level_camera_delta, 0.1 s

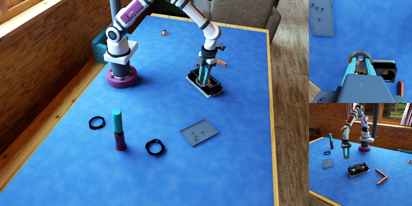R 234 687 846, -1 100 -1, -48 0 88, 25. Camera 814, 0 71 71, 100 0 0

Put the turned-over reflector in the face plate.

R537503541501486498505
